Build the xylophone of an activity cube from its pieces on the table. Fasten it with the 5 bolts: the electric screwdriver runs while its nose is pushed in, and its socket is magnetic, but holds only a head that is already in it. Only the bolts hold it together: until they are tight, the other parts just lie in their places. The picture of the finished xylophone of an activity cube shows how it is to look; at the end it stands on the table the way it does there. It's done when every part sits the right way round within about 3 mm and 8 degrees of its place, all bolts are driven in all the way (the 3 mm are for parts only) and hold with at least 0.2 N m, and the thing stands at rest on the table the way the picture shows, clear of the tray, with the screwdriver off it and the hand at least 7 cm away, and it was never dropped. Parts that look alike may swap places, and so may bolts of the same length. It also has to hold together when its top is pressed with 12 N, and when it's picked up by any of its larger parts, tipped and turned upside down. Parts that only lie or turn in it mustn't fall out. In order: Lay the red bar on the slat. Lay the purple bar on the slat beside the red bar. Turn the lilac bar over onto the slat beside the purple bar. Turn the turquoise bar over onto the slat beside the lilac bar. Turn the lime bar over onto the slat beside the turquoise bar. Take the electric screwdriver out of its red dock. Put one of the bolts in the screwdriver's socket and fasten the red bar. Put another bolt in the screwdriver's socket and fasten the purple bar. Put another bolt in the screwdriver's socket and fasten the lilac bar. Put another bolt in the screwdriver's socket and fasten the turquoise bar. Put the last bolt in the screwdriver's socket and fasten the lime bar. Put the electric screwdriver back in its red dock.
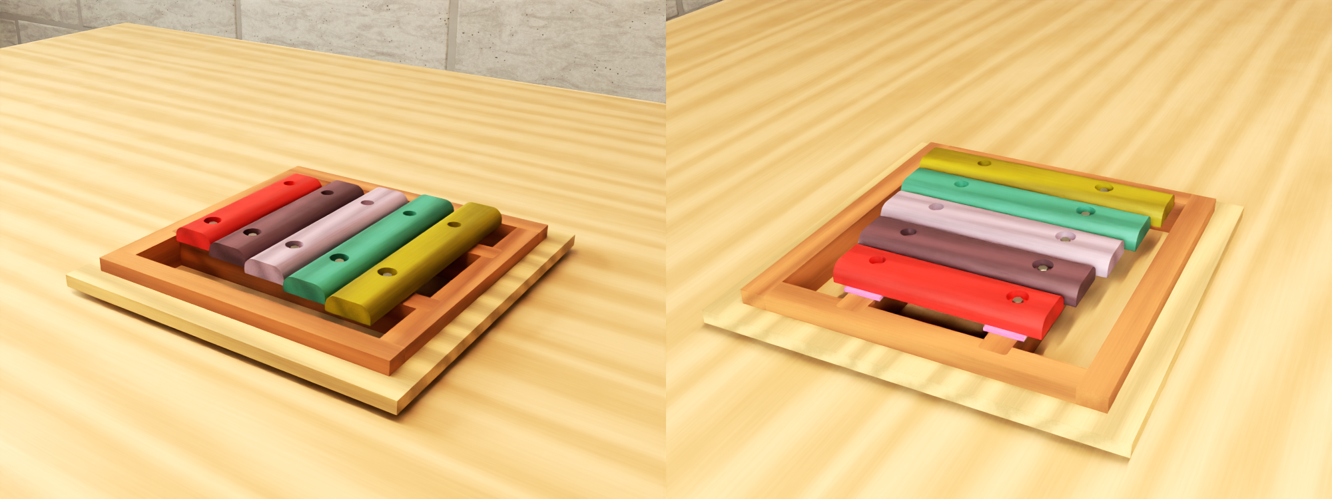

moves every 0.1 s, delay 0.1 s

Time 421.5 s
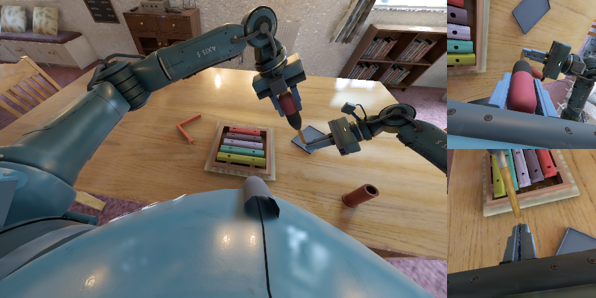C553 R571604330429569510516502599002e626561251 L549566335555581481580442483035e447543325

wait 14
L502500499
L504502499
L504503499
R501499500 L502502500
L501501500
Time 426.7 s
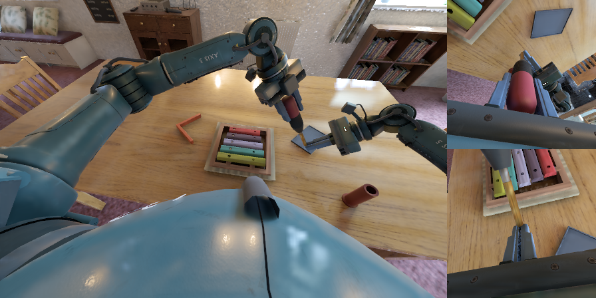C553 R571604330429569510516502599002e626561251 L551569336560578482574454548035e447544325

hold
hold
hold
hold
hold
L500500500
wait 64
R500500500501500501514
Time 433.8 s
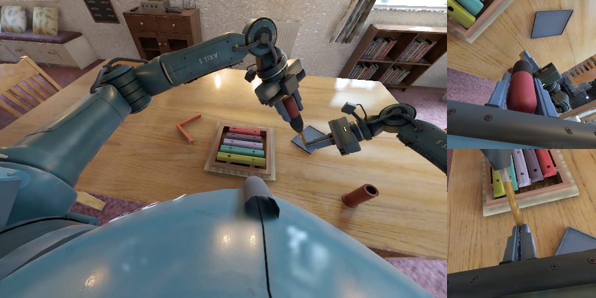C553 R571604330429569510516502599002e626561251 L551569336560578482574454548035e447544325

R500500500501500501508
R500500499500500500500
hold
hold
hold
R502500500 L499497500
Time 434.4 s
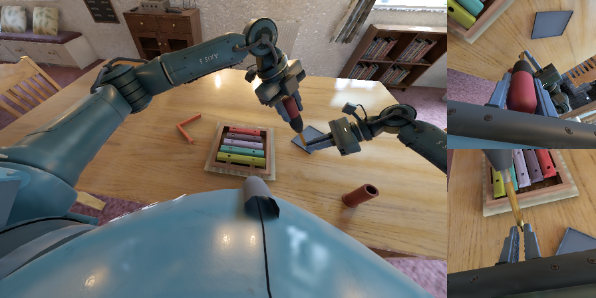C553 R571604330428569511516501599010e626561250 L551569336560578482575454548035e447544325

R507500499 L495492500
R513500498 L487489500501502501500
R515499497 L474492499506507506500
R509500497 L461499497510513512500
R493501499 L451505495512519517500
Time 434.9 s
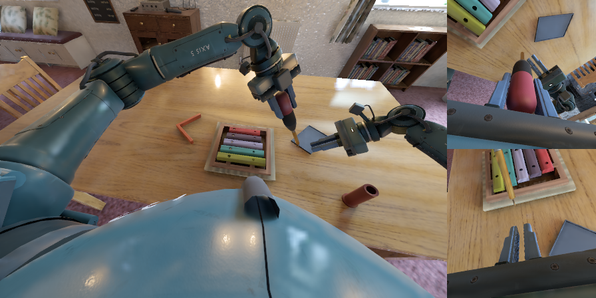C553 R576604329428569511516501599010e627560249 L541567335550585484583458536035e442540326

R475503503 L447509494513522520500
R461504505 L448509494511522519500
R454504506 L454508494508520517500
R450504505 L462506495506517515500
R450505505 L472504497504513512500
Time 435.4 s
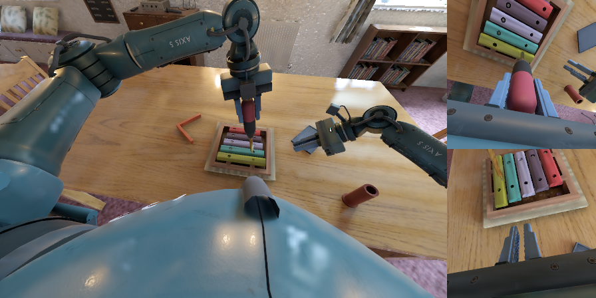C553 R556606332428569511516501599010e623564255 L516571332515598489599484496035e434534325

R450504506 L479503497502510509500
R451504506 L485502498501507506500
R450504506 L488501499501506505500
R452504505 L491501499501504504500
R459504505e482504521 L494500499501503503500
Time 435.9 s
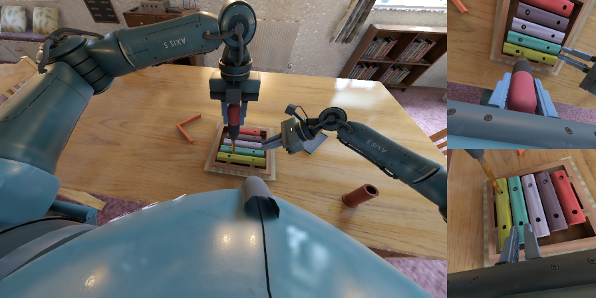C553 R529609335429569511516501599010e613570268 L508573331502600491598497483035e432532325

R467503504 L496500499
R477502503 L497499500500502501500
R487501501 L498500500
R494500501
R498500500
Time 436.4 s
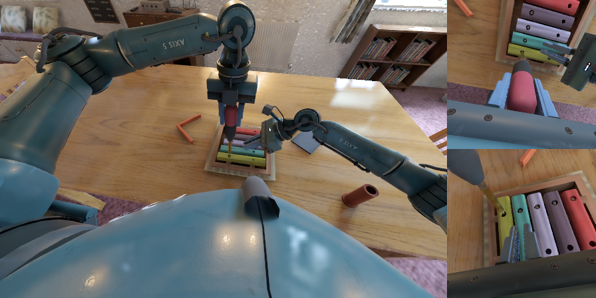C553 R518610336429569511516501599010e608571274 L507574330499600491598499480035e432532325

hold
hold
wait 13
R500503500 L500500499
R500507500 L500503498
R500510500 L500504499
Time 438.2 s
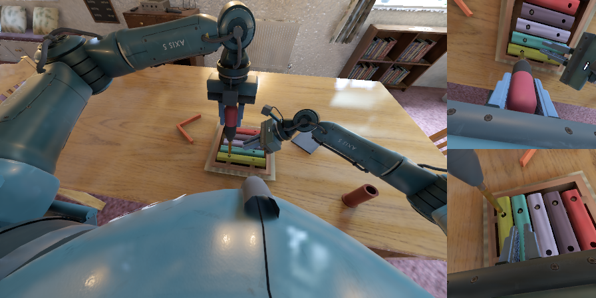C553 R518611336428569511516501599010e608572273 L507574330499600491598499480035e432533325

R500511500 L500502500
R500510500 L500501500
R500508500 L500501500
L500501500
hold
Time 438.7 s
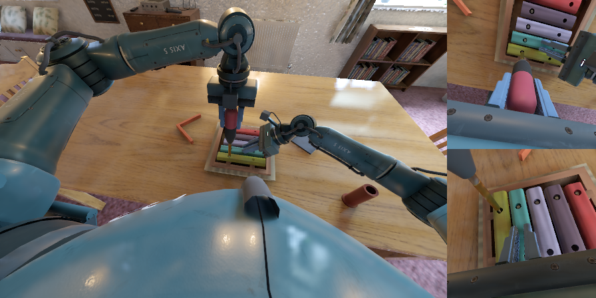C553 R518615336428569511516501599010e607574273 L507576330499600491598499480035e431533325

L500500500
L500501500
L500502500
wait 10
L500500500
L500498500
L500498500
hold
hold
L500500500
L500501500
L500501500
L500502500
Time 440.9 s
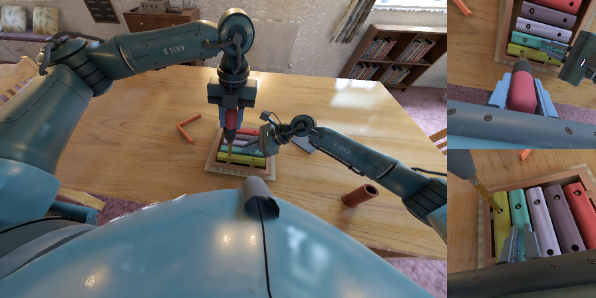C553 R518615337428569511516501599010e607574273 L507576330499600491598499480035e431533325

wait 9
L500501500
L500498500
hold
L500498500
hold
L500499500
L500500501
L500501501
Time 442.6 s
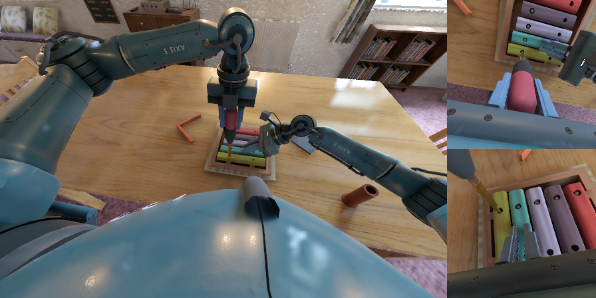C553 R518615336428569511516501599010e607574273 L507576330499600491598499480035e431533325

L500502500
hold
hold
L500502500
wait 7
L500500500
L500498500
L500498500
hold
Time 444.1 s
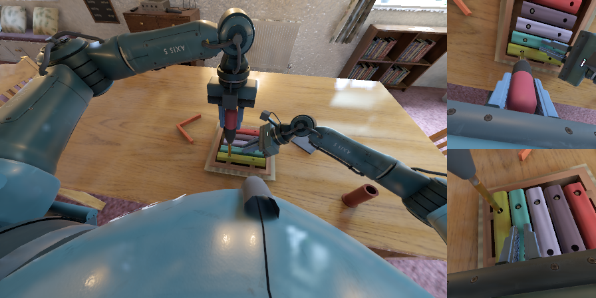C553 R518615336428569511516501599010e607574273 L507576330499600491598499480035e431533325

hold
L500499500
L500501500
L500502500
hold
L500502500
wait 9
L500499500
L500498500
L500498501
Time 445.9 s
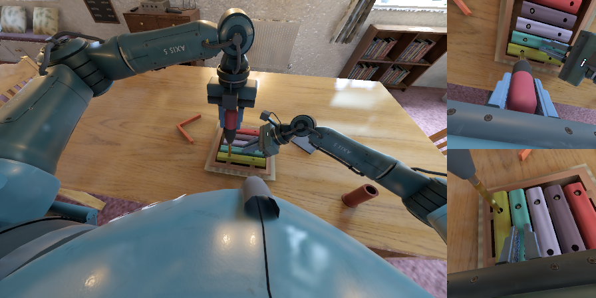C553 R518615336428569511516501599010e607574273 L507576330499600491598499480035e431533325

hold
L500499501
hold
L500501501
L500501500
L500501500
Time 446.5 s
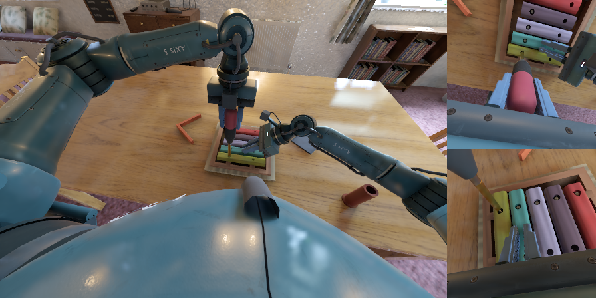C553 R518615336428569511516501599010e607574273 L507576330499600491598499480035e431534325

hold
L500500500
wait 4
L500500500
L500503499
L500505499
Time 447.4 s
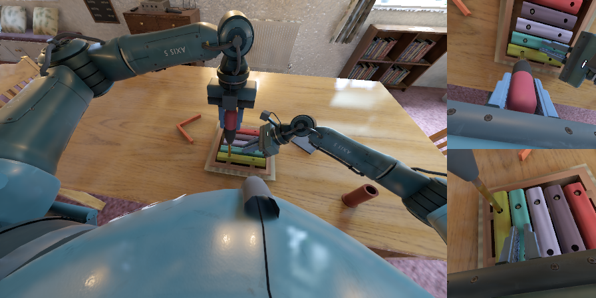C553 R518615336428569511516501599010e607574273 L507577330499600491598499480035e431534325

L500505499
L500506499
L500508500
L500507500
L500506500
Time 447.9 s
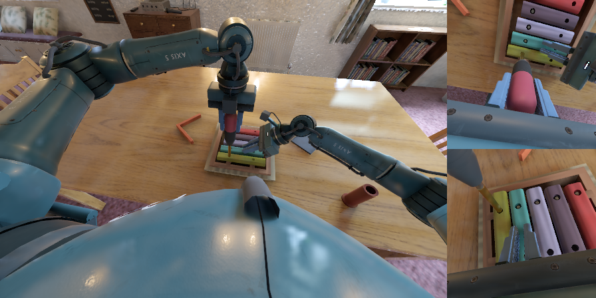C553 R518615337428569511516501599010e607574273 L507579330499600492598499480035e431535325

L500506500
hold
L500507500
hold
hold
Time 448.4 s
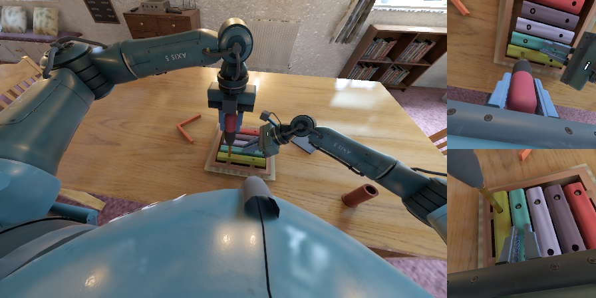C553 R518615337428569511516501599010e607574273 L507579330499600492598499480035e431535325

hold
hold
hold
L500507500
hold
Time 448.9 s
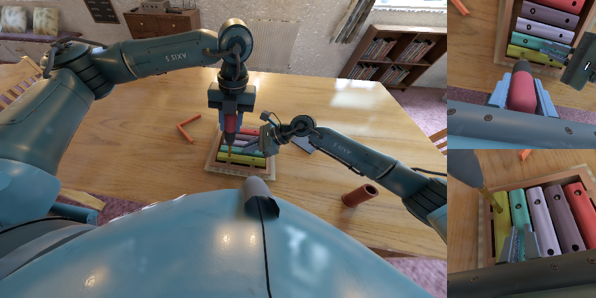C553 R518615337428569511516501599010e607574273 L507579330499600492598499480035e431535325

hold
hold
hold
hold
L500507500
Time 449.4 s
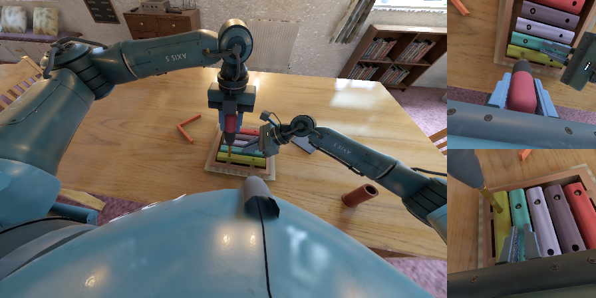C553 R518615337428569511516501599010e607574273 L507580330499600492598499480035e431535325

hold
hold
hold
L500507500
hold
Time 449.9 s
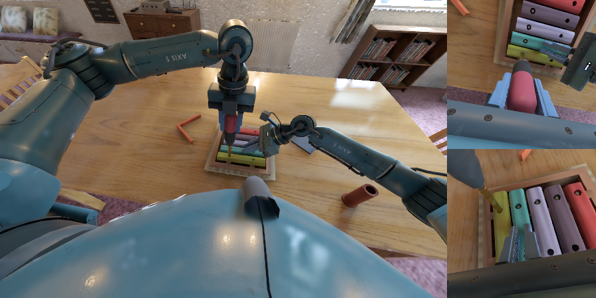C553 R518615337428569511516501599010e607574273 L507580330499600492598499480035e431535325

hold
hold
L500507500
hold
hold
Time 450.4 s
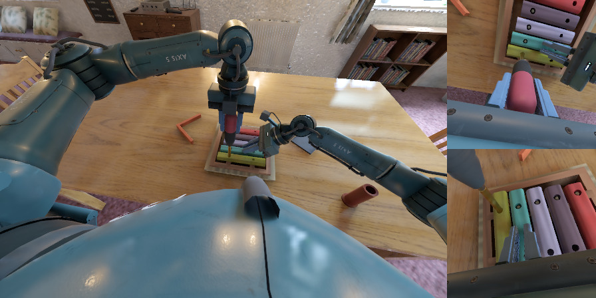C553 R518615337428569511516501599010e607574273 L507580330499600492598499480035e431536325

hold
L500507500
hold
hold
L500507500
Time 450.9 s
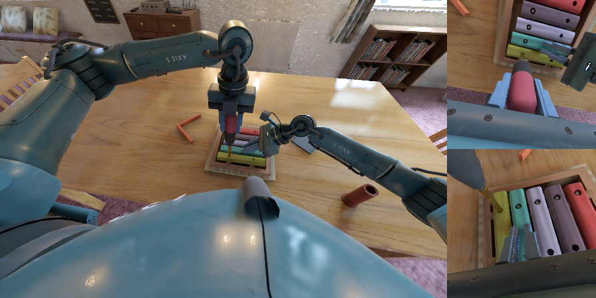C553 R518615337428569511516501599010e607574273 L507580330499600492598499480035e431536325

hold
hold
L500507500
hold
L500507500
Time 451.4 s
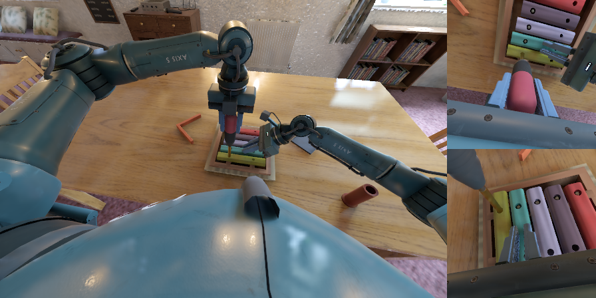C553 R518615337428569511516501599010e607574273 L507580330499600492598499480035e431536325

hold
L500507500
hold
L500507500
hold
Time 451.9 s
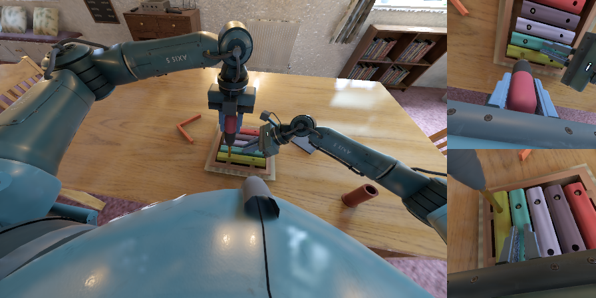C553 R518615337428569511516501599010e607574273 L507580330499600492598499480035e431536325

L500507500
hold
hold
hold
hold
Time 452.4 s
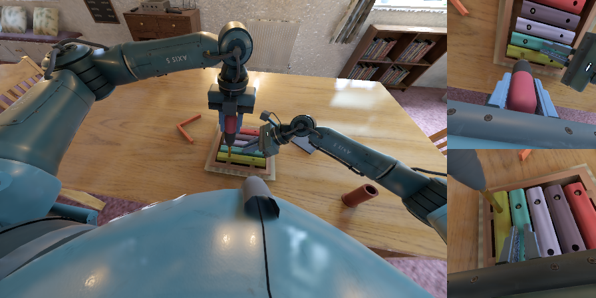C553 R518615337428569511516501599010e607574273 L507580330499600492598499481035e431536325

hold
hold
hold
hold
hold
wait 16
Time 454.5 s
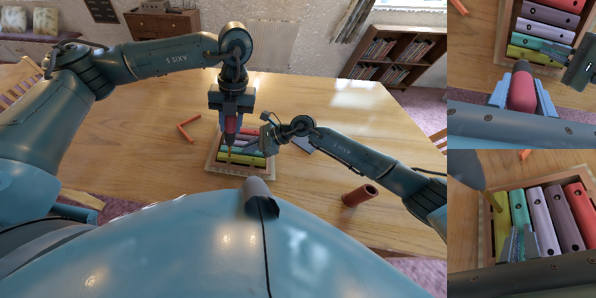C553 R518615337428569511516501599010e607574273 L507580330499600492598499480035e431536325

hold
hold
hold
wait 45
L500501500
L500494500
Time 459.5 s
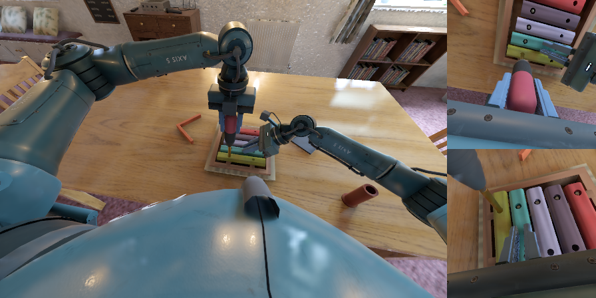C553 R518615337428569511516501599010e607574273 L507580330499600492598499480035e431536325

L500483500
L501472499
R502496499 L503467496e506479500
R505489499500500500536 L507471492e508476499
R510479497500500499500 L515479482
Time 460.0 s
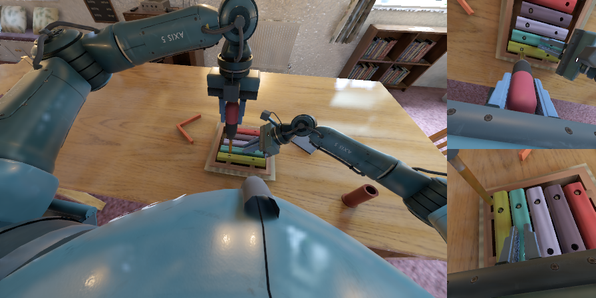C553 R519613336428569511516501599013e608573273 L508567328499600491598499480035e433527324

R517474492499500497500 L525486472
R529478483499500493500 L530489466
R539488474498500490500 L530492465
R544493470497500488500 L527493468500500500500
R544496469497499487500 L522494474
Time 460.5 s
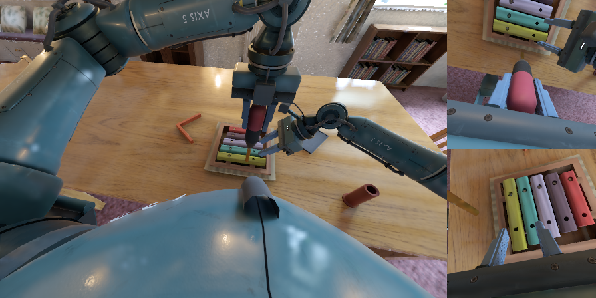C553 R535603326439579509517502599046e619563264 L522561311499600491598499480035e448522324

R545496469498499487500 L515496482500500500500
R546496469498500487500 L510497488
R546496469497500487500 L505498494
R545497469497499487500
R545497469497499487500e513477467 L500499500
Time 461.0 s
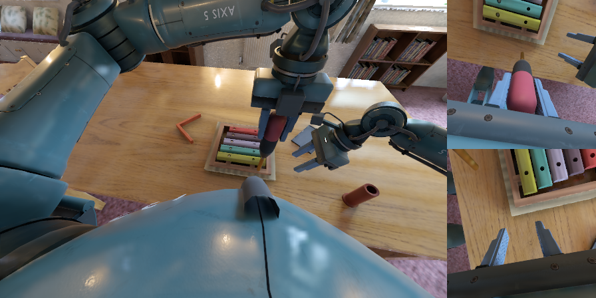C553 R560601309459591505517501599046e630552247 L527560305499600491598499480035e454520324

R546496468497500486500
R545495469497500487500
R546495469497500487500
R547494470497500487500
R545494470497500487500
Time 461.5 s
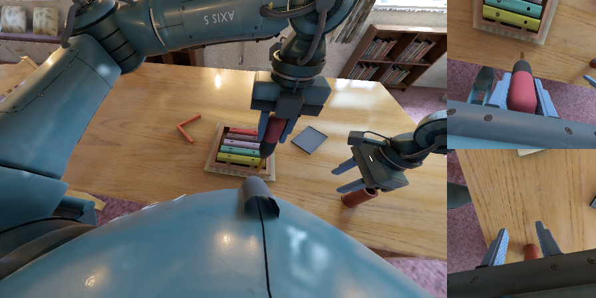C553 R585600292483598501517502598046e634541227 L527562305499600491598499480035e454521324

R539495473498500489500
R534496478498500490500
R525497484498500493500
R516498490499500495500
R508499495
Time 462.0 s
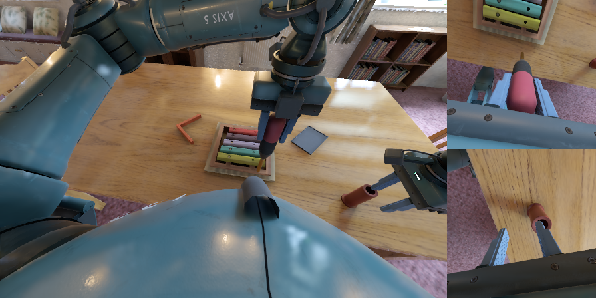C553 R602598281498600498518502598046e633534214 L527561305499600491598499480035e454521324

hold
hold
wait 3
B500497500
B500493500
B500488500
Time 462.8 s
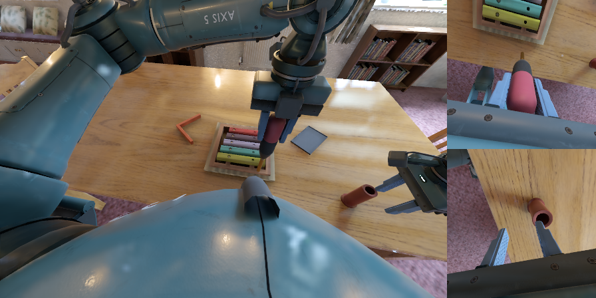C553 R603597281499600498518502598046e633534214 L527561305499600491598499480035e454521324

B500485500
B500481500
B500478500
B500475500
B500472500
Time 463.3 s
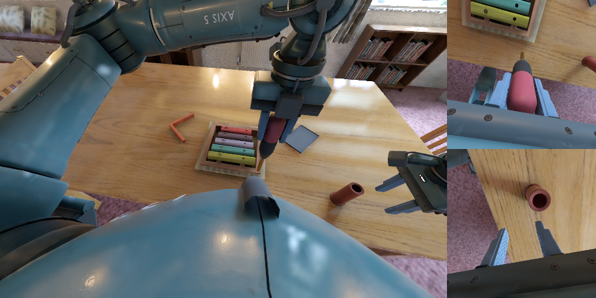C553 R602598281499600498518502598046e633534214 L527561305499600491598499480035e454521324

B500469500
B500468500
B500466499
B500464499
B500462500
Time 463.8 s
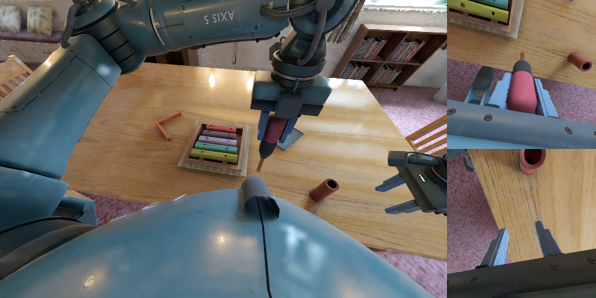C553 R602598281499600498518502598046e633534214 L527561305499600491598499480035e454521324

B500462500
B500461500
B500462500
B500462500
B500463500
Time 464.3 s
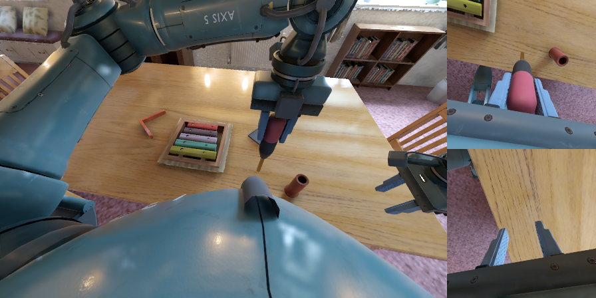C553 R602598281499600498518502598046e633534214 L527561305499600491598499480035e454521324

B500465500
B500466500
B500468500
B500470500
B500473499
